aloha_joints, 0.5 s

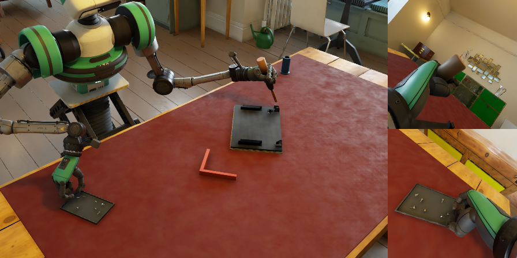R joints 33 67 -49 127 23 -99 130, 432 -322 775, 21 7 -97, 26 -96 -1, 4, tips 17 33 106, 18 61 108, 6 43 74, -10 40 66, -22 40 59. L joints 14 13 43 95 103 -38 -13, 547 497 972, 84 -54 4, -47 -78 -42, 0, tips 14 -47 121, 23 -44 123, 5 -46 123, -9 -34 66, -21 -35 66. Torso joints 206. Base. Camera 1409 -653 1720, -62 54 -58, 66 75 0
[0.236, 0.231, 0.742, 1.655, 1.802, -0.656, -0.226, 0.00, 0.014, -0.047, 0.121, 0.023, -0.044, 0.123, 0.005, -0.046, 0.123, -0.009, -0.034, 0.066, -0.021, -0.035, 0.066, 0.575, 1.172, -0.847, 2.220, 0.405, -1.720, 2.273, 0.05, 0.017, 0.033, 0.106, 0.018, 0.061, 0.108, 0.006, 0.043, 0.074, -0.010, 0.040, 0.066, -0.022, 0.040, 0.059, 0.206, 0.000, 0.000, 0.000]

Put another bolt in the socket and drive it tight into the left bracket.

[0.232, 0.236, 0.740, 1.661, 1.795, -0.653, -0.218, 0.00, 0.017, -0.067, 0.111, 0.017, -0.031, 0.116, 0.005, -0.035, 0.116, -0.009, -0.037, 0.060, -0.021, -0.039, 0.059, 0.558, 1.143, -0.870, 2.187, 0.364, -1.700, 2.283, 0.04, 0.017, 0.033, 0.106, 0.017, 0.061, 0.108, 0.006, 0.043, 0.074, -0.010, 0.040, 0.066, -0.022, 0.040, 0.059, 0.206, 0.000, 0.000, 0.000]
